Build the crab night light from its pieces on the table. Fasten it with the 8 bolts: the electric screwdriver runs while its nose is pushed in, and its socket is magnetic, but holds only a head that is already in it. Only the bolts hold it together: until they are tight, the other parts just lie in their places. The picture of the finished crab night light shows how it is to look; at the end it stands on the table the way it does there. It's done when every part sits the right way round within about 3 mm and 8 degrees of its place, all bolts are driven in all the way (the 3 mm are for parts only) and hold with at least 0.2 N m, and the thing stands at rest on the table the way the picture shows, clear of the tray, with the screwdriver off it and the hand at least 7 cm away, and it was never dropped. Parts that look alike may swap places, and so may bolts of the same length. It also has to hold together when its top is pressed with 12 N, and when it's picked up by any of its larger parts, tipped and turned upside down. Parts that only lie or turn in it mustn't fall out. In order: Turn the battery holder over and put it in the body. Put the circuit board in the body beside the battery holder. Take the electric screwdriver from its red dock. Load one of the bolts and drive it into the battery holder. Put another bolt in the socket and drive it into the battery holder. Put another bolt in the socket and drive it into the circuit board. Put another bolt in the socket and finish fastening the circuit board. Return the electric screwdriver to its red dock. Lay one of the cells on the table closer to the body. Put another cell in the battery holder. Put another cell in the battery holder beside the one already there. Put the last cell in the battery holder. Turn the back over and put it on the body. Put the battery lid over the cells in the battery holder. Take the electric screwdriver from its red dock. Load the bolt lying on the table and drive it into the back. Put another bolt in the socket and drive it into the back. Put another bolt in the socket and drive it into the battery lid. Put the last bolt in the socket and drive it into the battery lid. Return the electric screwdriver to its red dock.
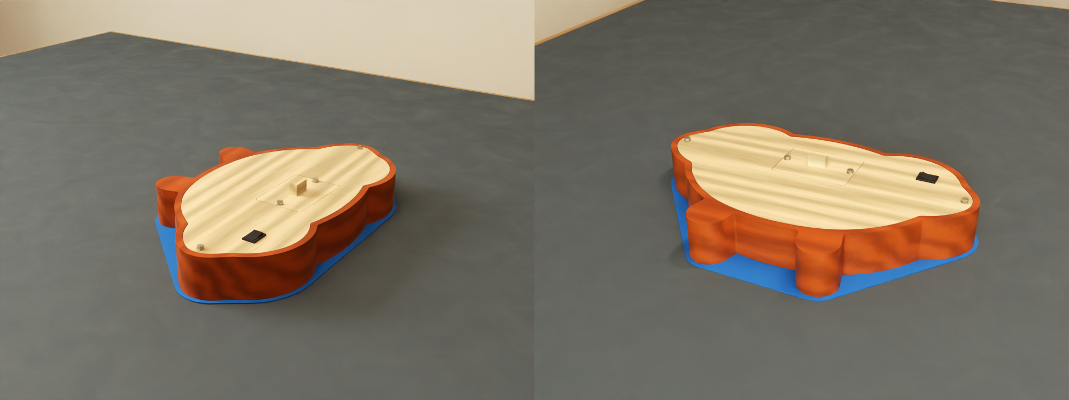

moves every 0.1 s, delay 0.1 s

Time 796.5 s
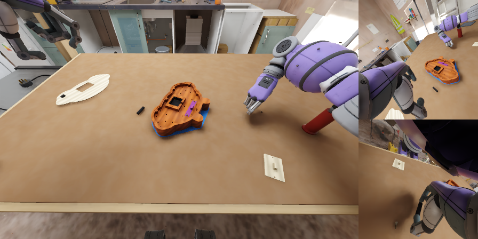C550 R576589337500600500427500431023t516520607i517572608m507544567r490542559e592539285 L437530322511599503432510428032t516485608i516421608m506456574r490460566e379517248 E500550

R482481496508495505500 L534508515504508486500
R474485494511493507500t500503499 L534509516505508485500e504506511
R469486494513491509500 L534508515506507484500
R468486494513491509500 L534508515505507485500
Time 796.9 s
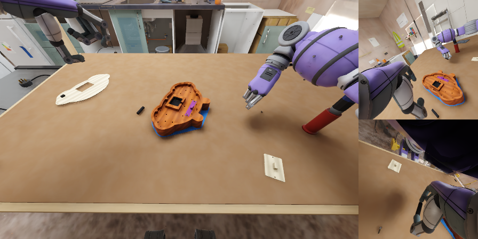C550 R570578340493599511433504426023t516520607i517572608m507544567r490542559e601534285 L454530331532595507428529437032t516485608i516421608m506456574r490460566e384517255 E500550

R469487494513492509500 L535509515505508485500
R469487494514492509500 L535508516505508485500
R469488493514491509500 L534509516505508485500
R470487494513491509500 L534508516505508485500e515520523
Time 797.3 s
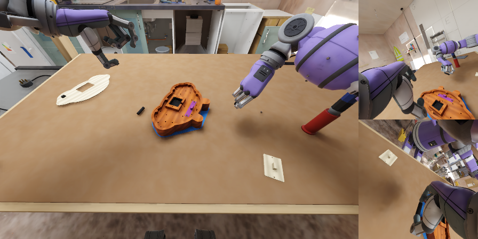C550 R554575334479593530441512420023t516520607i517572608m507544567r490542559e603538277 L468536335553584508430549449032t516485608i516421608m506456574r490460566e385526262 E500550

R470487495513492509500 L535508516505507485500
R468487496513492509500 L537508516505507485500
R468487496513491508500e501501499 L536509516505508485500e530542526
R469488496513491508500 L535510516505508485500e537548525
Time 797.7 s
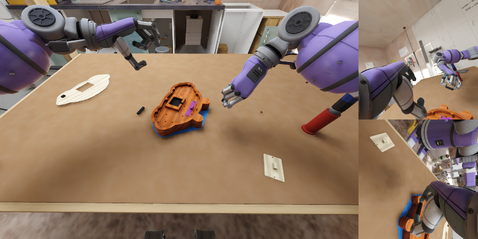C550 R540569332463582544450522416023t516520607i517572608m507544567r490542559e605540275 L484539342571570507437567461032t516485608i516421608m506456574r490460566e393536273 E500550

R470488496513491509500 L533510516505507486500e543547522
R469488496514491509500 L534509517505507485500e550543521
R470489496514492509500 L535509517504508485500e557537519
R470490496513492509500 L535508516504508486500
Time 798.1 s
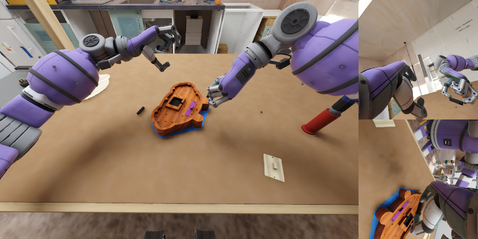C550 R525563331447567553458534416023t516521607i517572608m507544567r490542559e604541275 L500542349585552502450583473032t516485608i516421608m506456574r490460566e412556283 E500550

R471490496512492508500 L534508515504507487500e560517516
R473490497512492507500 L532508514504506488500
R479492497509494506500 L525508511503505490500
R486494498506496504500 L517504507503503493500
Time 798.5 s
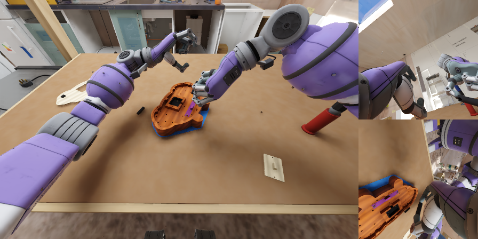C550 R512558330434549557463545419023t516521607i517572608m507544567r490542559e602544277 L515545355594534494465592483032t516485608i516421608m506456574r490460566e438564290 E500550

R492496498504498503500 L509502503
L503500501500500499500
R500500500
hold
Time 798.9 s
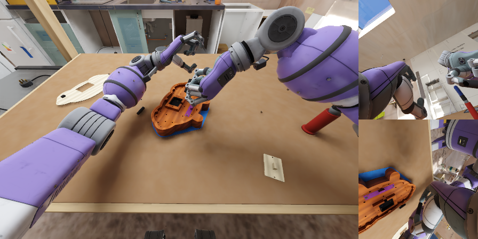C550 R508556329430543557464548420023t516521607i517572608m507544567r490542559e601545277 L519546357596528492471595487032t516485608i516421608m506456574r490460566e446562292 E500550

hold
hold
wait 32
Rt501503499
hold
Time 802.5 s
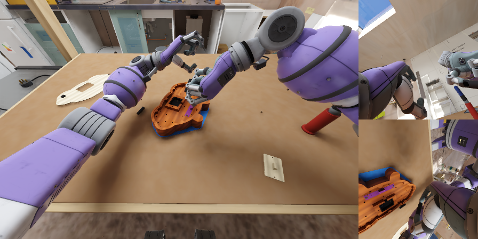C550 R508556329430543557464548420023t516521607i517572608m507544567r490542559e601545277 L519546357596528492471595486032t516485608i516421608m506456574r490460566e446562292 E500550

hold
Rt500503499
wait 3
Rt499503499
hold
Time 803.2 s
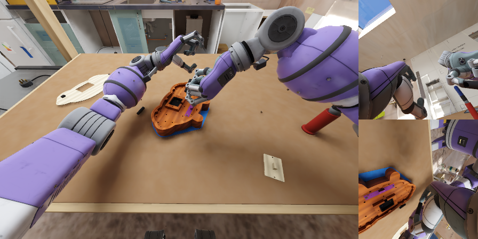C550 R508556329430543557464548420023t517521607i517572608m507544567r490542559e601545277 L519546357596528492471595486032t516485608i516421608m506456574r490460566e446562292 E500550

hold
hold
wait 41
R500501500499501499500 L496499500
R499503500497503498500 L489496499500500501500
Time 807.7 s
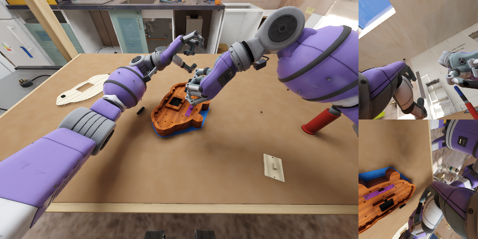C550 R508556329430543557464548420023t516521607i517572608m507544567r490542559e601545277 L519546357596528492471595486032t516485608i516421608m506456574r490460566e446562292 E500550

R498504500494506498500 L480494495499498505500
R497506500491510497500 L472494490497495510500
R497507500489512496500 L468493485496493512500
R497507499488512496500 L466491483495492513500
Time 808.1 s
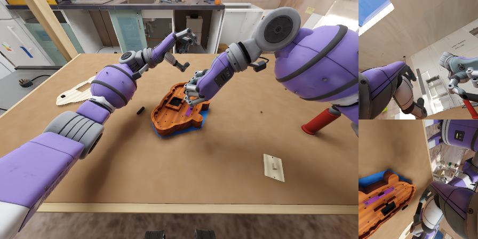C550 R508558329437550560458542420023t516521607i517572608m507544567r490542559e600544278 L511544355593535495465592483032t516485608i516421608m506456574r490460566e435564289 E500550

R498507500488513496500 L464490482495492515500
R498508499489513496500 L464490482495492515500e447479481
R498508499489514496500e497493505 L465491482495493515500
R498507499489514496500 L465491483495493514500
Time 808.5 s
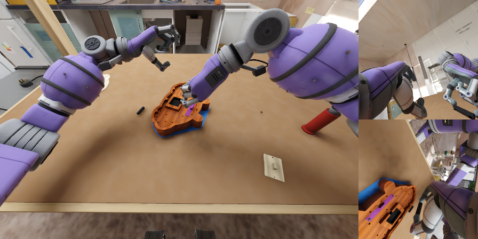C550 R507562329452564560445531423023t516521607i517572608m507544567r490542559e598543280 L496541348584554503449581471032t516485608i516421608m506456574r490460566e412560281 E500550

R498507500489514496500 L464491484495492515500
R498507500490514496500 L465491485495492515500
R498507499490515496500 L465491484495493515500e471468478
R498506499490515497500 L466492483495493515500
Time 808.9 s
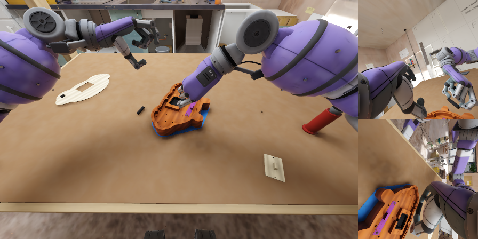C550 R509562332469576557432523431023t516521607i517572608m507544567r490542559e598537287 L482534344569572508437565458032t516485608i516421608m506456574r490460566e398545274 E500550

R498506499491515497500 L465492483495492515500
R498506498491515497500 L465493484495492515500
R498505498491515497500 L465493485495493515500
R498505499491516497500 L465493484495492515500
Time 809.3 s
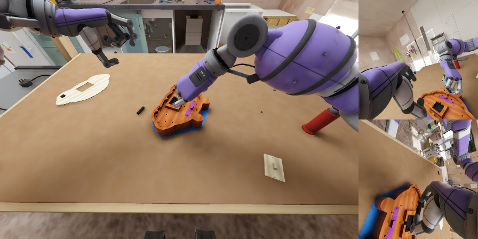C550 R509565331485585551418518445023t516521607i517572608m507544567r490542559e596536289 L466532337551586510430547446032t516485608i516421608m506456574r490460566e388533264 E500550

R498504499492516498500 L466492484495492515500
R498504499493516498500 L465491484495492515500
R498504499493516498500e495494503 L465492485495493515500
R497504499492517498500 L465493486495493516500
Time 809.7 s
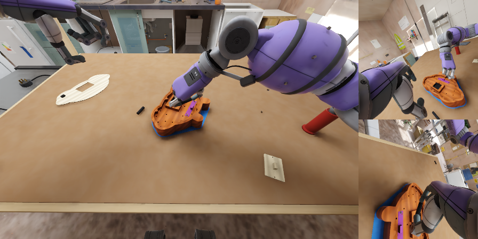C550 R508568330499591542408516464023t516521607i517572608m507544567r490542559e594535290 L450529330529595508430527434032t516485608i516421608m506456574r490460566e384527257 E500550

R497504500493517499500 L468494486495493515500
R498505500494517499500 L471495487495493513500
R498503500494516499500 L477496489497494511500
R497503500494517499500 L484497492498496508500
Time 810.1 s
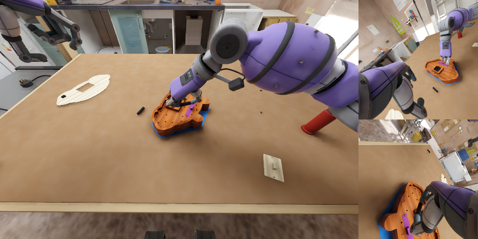C550 R506573327511595530402515488023t516521607i517572608m507544567r490542559e589537288 L433530321508600502433507426032t516485608i516421608m506456574r490460566e380525252 E500550

R496503500495517499500 L490498495498498505500
R497504500495517500500
R497503501496518500500e496497503
R496503502496517500500
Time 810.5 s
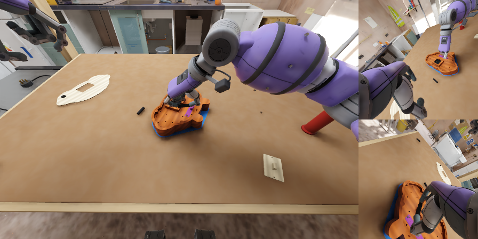C550 R505575327518597518402516512023t516521607i517572608m507544567r490542559e587537289 L428529319500600500436500423032t516485608i516421608m506456574r490460566e380524251 E500550

R496502502496517501500
R497502502497518501500
R497502501497518501500
R496502502497517502500
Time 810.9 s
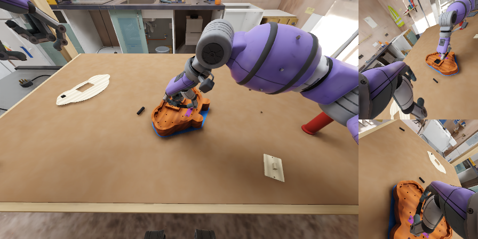C550 R503576327521597507409517537023t516521607i517572608m507544567r490542559e585536291 L428529318500600500436500423032t516485608i516421608m506456574r490460566e380524251 E500550

R496501503498517502500
R497501504498518502500e496498503
R497501504499518503500 Le499498498
R496502504499518503500 L500500500
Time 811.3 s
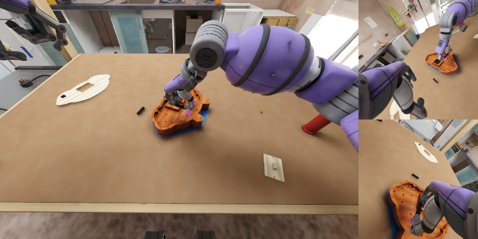C550 R502576328519598499419517557023t516521607i517572608m507544567r490542559e583536292 L428529318500600500436500423032t516485608i516421608m506456574r490460566e380524251 E500550

R496502505499518503500
R497502506499518503500
R497501506500517504500
R497501505500517505500
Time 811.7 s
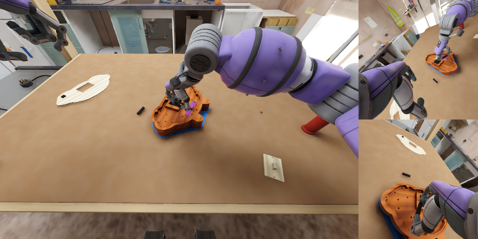C550 R500577330513599492440515578023t516521607i517572608m507544567r490542559e580537293 L428529319500600500436500423032t516485608i516421608m506456574r490460566e380524251 E500550

R497501506501517505500
R497500507501517505500
R498500507501517505500i501496499
R498499507501517506500
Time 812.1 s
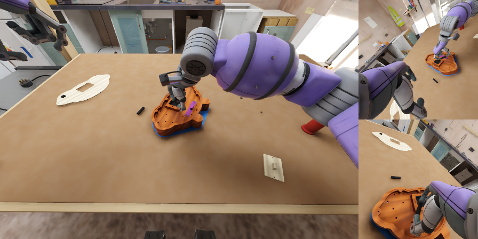C550 R498578333503599490461510591023t516521607i517572608m507544567r490542559e579539293 L428529319500600500436500423032t516485608i516421608m506456574r490460566e380524251 E500550

R498499508502517506500e497501502
R498498508502517506500
R498497509502517507500
R499497509503516507500
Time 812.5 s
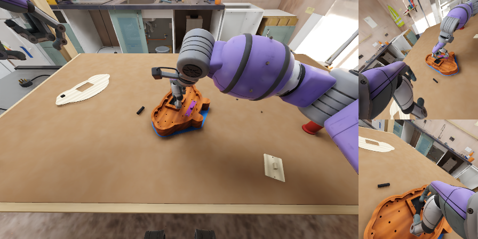C550 R499574339492599493484506599023t516521607i517572608m507544567r490542559e580536297 L430526321500600500436500423032t516485608i516421608m506456574r490460566e382521253 E500550

R500498509503516507500
R500498509503516508500
R500497510504516509500
R500496510504515509500
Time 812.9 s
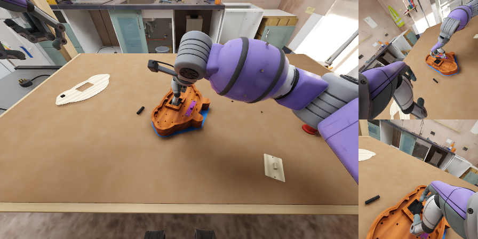C550 R499572343479598501509501600023t516521607i517572608m507544567r490542559e578539297 L430526321500600500436500423032t516485608i516421608m506456574r490460566e382521253 E500550

R501495510504514509500
R501494510504514509500e498502500
R501497508504513508500
R500500506503510506500
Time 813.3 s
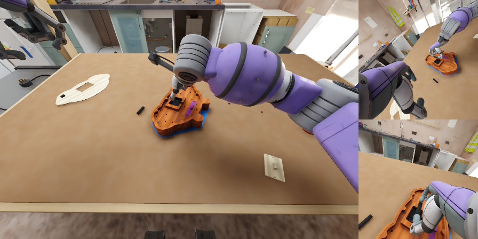C550 R498570348467594512530498595023t516521607i517572608m507544567r490542559e578541297 L430526321500600500436500423032t516485608i516421608m506456574r490460566e382521253 E500550

R500505504502506503500
R501508502
R501508501
hold
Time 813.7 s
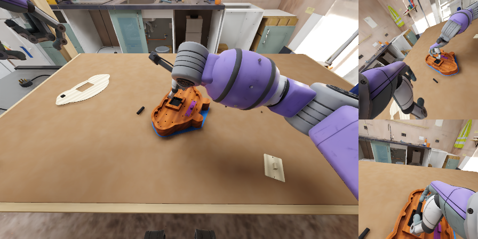C550 R498572350463591519540497591023t516521607i517572608m507544567r490542559e577544297 L430526321500600500436500423032t516485608i516421608m506456574r490460566e382521253 E500550

R500501500
hold
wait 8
R500500500499500501500
hold
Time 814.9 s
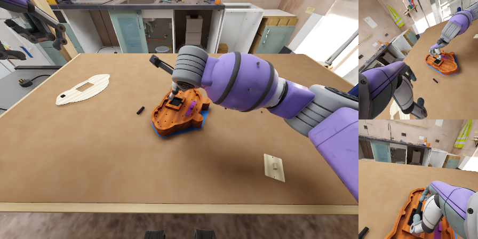C550 R499573350463591519540497592023t516521607i517572608m507544567r490542559e577544296 L430526321500600500436500423032t516485608i516421608m506456574r490460566e382521253 E500550

R500500500500500500500
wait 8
Rt500503499
hold
hold
hold
hold
hold
R500502500
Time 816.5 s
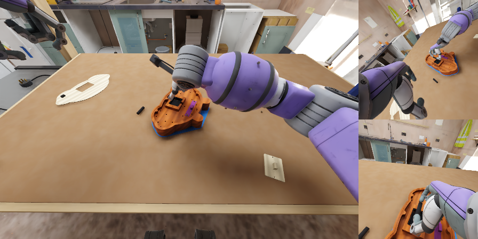C550 R498573350463591518540498592022t516521607i517572608m507544567r490542559e577544296 L430526321500600500436500423032t516485608i516421608m506456574r490460566e382521253 E500550

R500507500499500499500
R499513501499500498500
R499517501499501498500
R500517500499501498500
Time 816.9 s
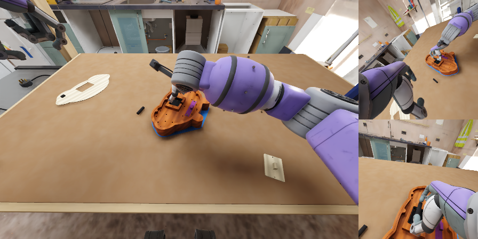C550 R498577351465592517540498591022t516521607i517572608m507544567r490542559e576546296 L430526321500600500436500423032t516485608i516421608m506456574r490460566e382521253 E500550

R500514499499500498500
R500510499t501503499e499500500
R500507500
R500505500
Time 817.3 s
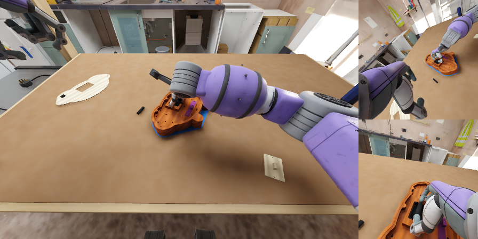C550 R497585347467593517541498591022t516521607i517572608m507544567r490542559e573551292 L428529318500600500436500423032t516485608i516421608m506456574r490460566e380524251 E500550

R500504500
R499502500
R500502500
R500502500
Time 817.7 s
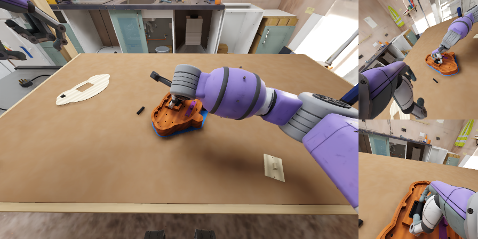C550 R497586347467593517542498591022t517521607i517572608m507544567r490542559e573551292 L428529318500600500436500423032t516485608i516421608m506456574r490460566e380524251 E500550

R500502500
hold
Rt499503499
hold
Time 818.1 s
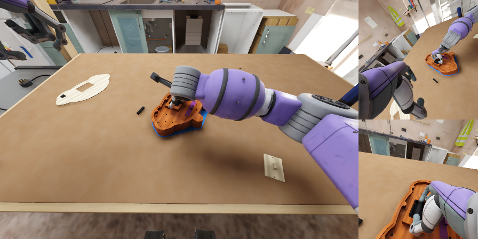C550 R497587347467593517542498591022t517521607i517572608m507544567r490542559e573552292 L428529318500600500436500423032t516485608i516421608m506456574r490460566e380524251 E500550

hold
hold
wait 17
R500500499
hold
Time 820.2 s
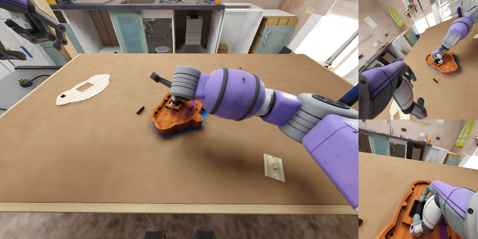C550 R497587347467593517542498591022t517521607i517572608m507544567r490542559e573552292 L428529318500600500436500423032t516485608i516421608m506456574r490460566e380524251 E500550

hold
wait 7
Rt500501500i500498499
Rt501500500i500499500
Rt500499500i500501500
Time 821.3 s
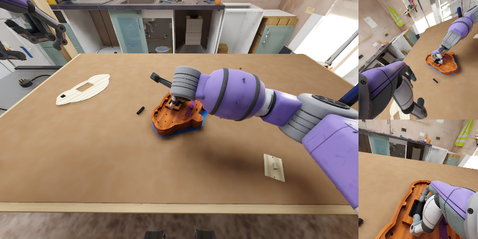C550 R497587347467593517542498591022t517521607i517572608m507544567r490542559e573552292 L428529318500600500436500423032t516485608i516421608m506456574r490460566e380524251 E500550

Rt500498500i500502500
Rt499497500i500503500
Rt499495501i499505500m500500503r500499503
Rm500500505r500499505
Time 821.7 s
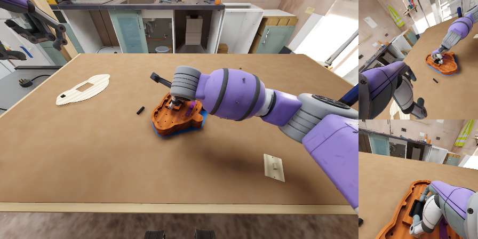C550 R497587347467593517542498591026t516518607i517575608m507544567r490542559e573552292 L428529318500600500436500423032t516485608i516421608m506456574r490460566e380524251 E500550

Rt498498501m500500506r500499505
Rr500499504
Rt498499500
Rm500500501
Rt499498500r500500501
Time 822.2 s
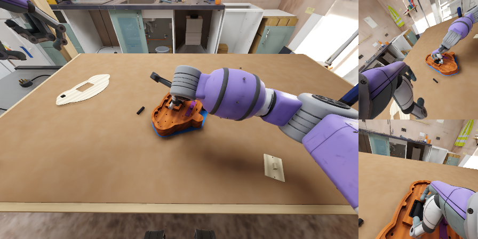C550 R497587347467593517542498591030t516516607i516578608m507544573r490540565e573552292 L428529318500600500436500423032t516485608i516421608m506456574r490460566e380524251 E500550

hold
hold
R500501500
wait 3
Rt500499500
hold
Rt500499499
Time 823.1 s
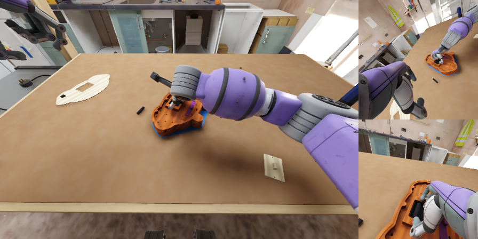C550 R497587347467593517542498591030t516515607i516578608m507543574r490540566e573552292 L428529318500600500436500423032t516485608i516421608m506456574r490460566e380524251 E500550

hold
hold
hold
hold
hold
hold
hold
hold
hold
hold
hold
hold
hold
hold
hold
hold
Rt500498500
hold
hold
hold
hold
Rt500499500
hold
hold
hold
hold
Rt500500499
hold
hold
hold
hold
hold
hold
hold
hold
Rt499499500
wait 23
R500500500 Lt500497498i500503499
R500495500 L497502498500497500500t501492498i501508499
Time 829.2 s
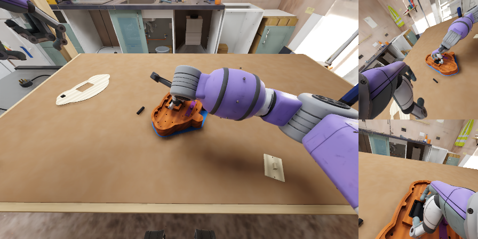C550 R497587347467593517542499591031t516515607i516578608m507543574r490540566e573552292 L428529318500600500436500423032t516485608i516421608m506456574r490460566e380524251 E500550

R501489500 L493503495500493500500t501488499i501511500
R501481500 L488505491500489500500t501491500i501506500
R501477500t501500500 L486507489500486500500t500497499i500502499m500500499r500500499
R505474499500498499500 L483509489500483500500t500494498i501506497m500500497r500500497
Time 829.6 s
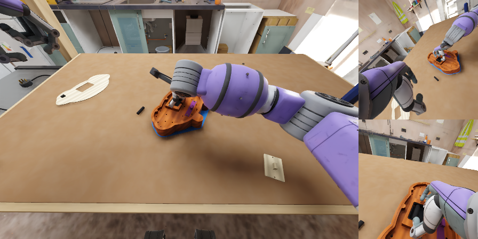C550 R497583347467593517542498591031t515515607i516578608m507543574r490540566e574550292 L425530316500600500443500418017t517475607i517431608m506456574r490460566e378524246 E500550

R512474496500495498500e514483499 L482509488500482500500t501489496i502512495
R523474492500491497500 L483508488500482500500t501487496i502513495m500500497r500500497
R533476489500487495500 L483508488500482500500t502489496i502511496m500500497r500500497
R536477488500485494500 L483509488500482500500t501493498i501506499m500500497r500500497
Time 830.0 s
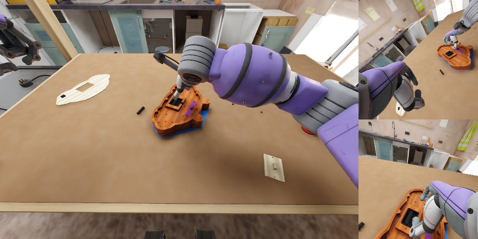C550 R503571345468594515535497594031t516515607i516578608m507543574r490540566e580543292 L417534311500600500467500406002t517465603i519441603m506457571r490460563e375524235 E500550

R536477487500484494500 L482509487500482500500t499509504i498492505m500500502r500500504
R536477486500484495500e538483477 L482510487500482500500t499512505
R537477486500484495500 L482510487500482500500i498490505
R537477487500485494500 L483509488500482500500m500500502
